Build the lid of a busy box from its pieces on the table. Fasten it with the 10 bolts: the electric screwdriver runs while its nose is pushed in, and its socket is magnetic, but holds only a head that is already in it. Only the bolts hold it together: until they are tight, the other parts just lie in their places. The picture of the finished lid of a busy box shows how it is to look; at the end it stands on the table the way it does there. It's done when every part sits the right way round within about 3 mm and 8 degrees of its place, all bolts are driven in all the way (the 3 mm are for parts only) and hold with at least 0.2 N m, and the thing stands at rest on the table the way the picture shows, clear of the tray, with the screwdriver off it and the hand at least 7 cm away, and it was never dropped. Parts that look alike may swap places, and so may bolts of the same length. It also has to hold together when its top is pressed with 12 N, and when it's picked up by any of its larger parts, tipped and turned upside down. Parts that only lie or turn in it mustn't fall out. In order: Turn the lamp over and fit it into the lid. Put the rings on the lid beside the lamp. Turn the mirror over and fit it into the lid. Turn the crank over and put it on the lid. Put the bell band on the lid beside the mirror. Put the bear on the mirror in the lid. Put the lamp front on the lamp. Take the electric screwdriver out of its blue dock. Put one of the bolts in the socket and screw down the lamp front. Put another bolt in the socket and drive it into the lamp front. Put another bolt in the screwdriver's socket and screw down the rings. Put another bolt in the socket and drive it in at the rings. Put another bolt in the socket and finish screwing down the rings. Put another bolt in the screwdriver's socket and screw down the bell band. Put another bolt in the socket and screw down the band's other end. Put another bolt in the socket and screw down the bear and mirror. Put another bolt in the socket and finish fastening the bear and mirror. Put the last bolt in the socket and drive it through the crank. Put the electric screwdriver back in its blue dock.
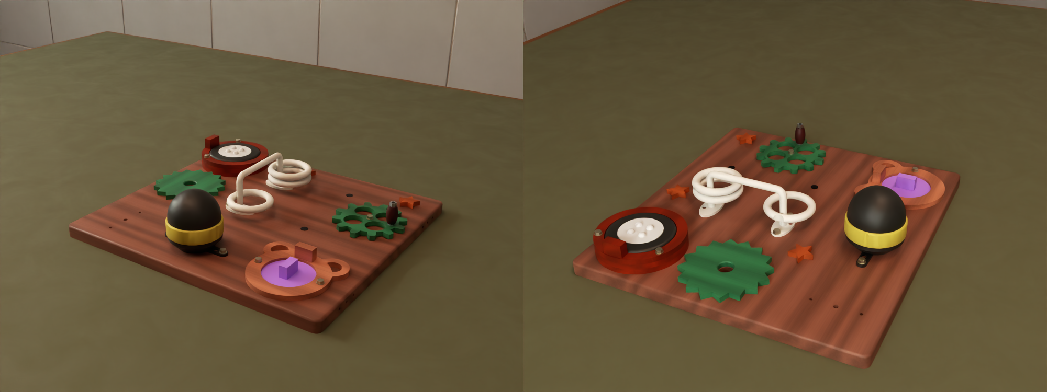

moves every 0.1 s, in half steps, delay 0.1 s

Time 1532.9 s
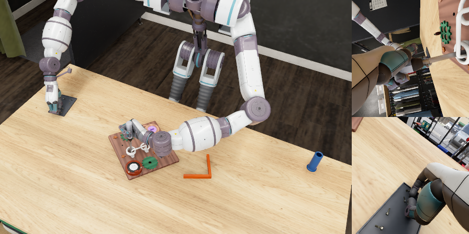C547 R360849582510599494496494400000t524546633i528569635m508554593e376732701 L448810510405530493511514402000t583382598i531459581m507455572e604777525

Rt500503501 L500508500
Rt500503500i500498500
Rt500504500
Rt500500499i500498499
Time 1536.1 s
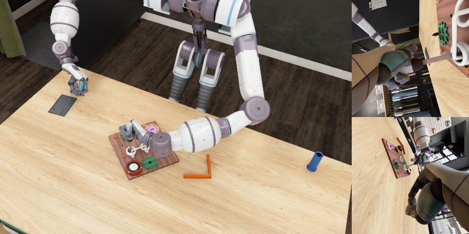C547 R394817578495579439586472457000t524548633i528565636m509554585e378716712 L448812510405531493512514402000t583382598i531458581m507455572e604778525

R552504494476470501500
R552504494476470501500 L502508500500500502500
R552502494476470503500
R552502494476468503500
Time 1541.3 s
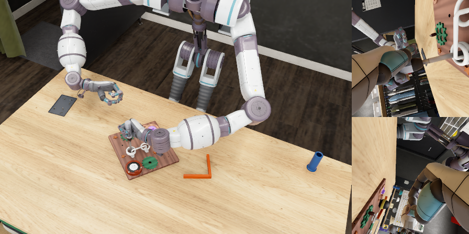C547 R443817571564522426577488563000t524548633i528565636m509554585e376746687 L446812514407536489512502401000t583382598i531459581m507455572e604773521

L483516537471500483500
L485514533473500485500
L491508520484502491500
L498500508e496484494
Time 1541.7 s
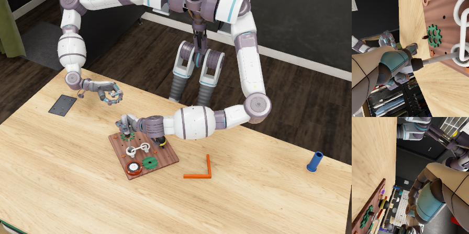C547 R443817571564522426577488563000t524548633i528565636m509554585e376746687 L443815520411542481512480403000t583382598i531459581m507455572e601763516

L500496504500500500500
L500494502
L500492502
L500492500
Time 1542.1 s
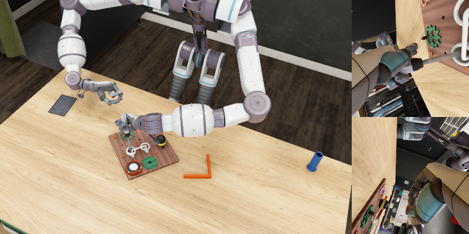C547 R443817571564522427577488563000t524548633i528565636m509554585e376746687 L443815521411542481511480403000t583382598i531458581m507455572e601762516

L500494500
hold
hold
hold
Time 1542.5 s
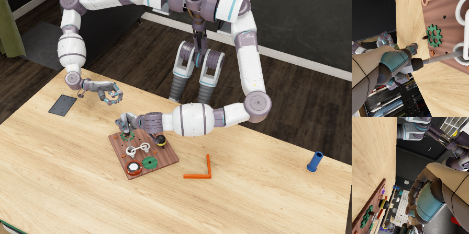C547 R443817571564522426577488563000t524548633i528565636m509554585e376746687 L443814521411541481511480403000t583382598i531458581m507455572e601762516

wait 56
L500494500
L498484502
L498466504
L496444506
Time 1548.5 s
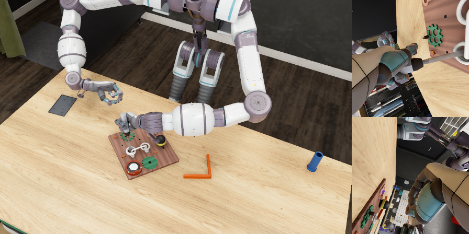C547 R443817571564522426577488563000t524548633i528565636m509554585e376746687 L442812521411541481511480403000t583382598i531458581m507455572e601760515

L492426514504502500500
L483420527510504502500
L474424545516508505500
L464434559524512509500
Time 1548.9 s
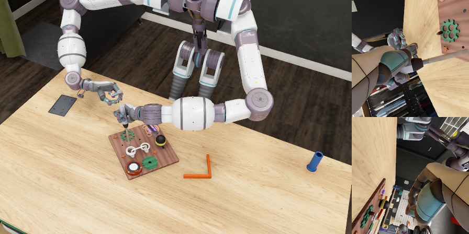C547 R443817571564522426577488563000t524548633i528565636m509554585e376746687 L440797525410541484510484402000t583382598i531458581m507455572e600755513

L456446569530516511500
L456456569530516511500
L460458561526514511500
L466464549522510509500
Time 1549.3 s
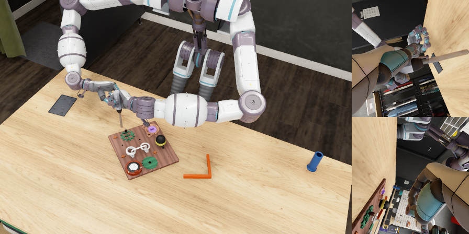C547 R443817571564522426577488563000t524548633i528565636m509554585e376746687 L431786539407536501500504400000t583382598i531458581m507455572e591764515

L477472537516508507500
L485482524510506504500
L492490512506504502500
L496496506
